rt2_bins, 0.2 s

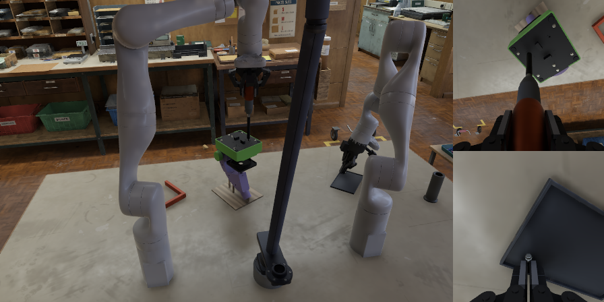R 461 -446 30, 7 27 -96, -97 24 0, 2. L 382 -13 444, 33 -6 -94, 18 98 0, 34. Camera -644 199 813, 86 -11 -50, -14 -99 -3

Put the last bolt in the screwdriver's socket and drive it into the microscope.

0 128 128 135 128 128 128 255 128 127 129 128 128 128 255
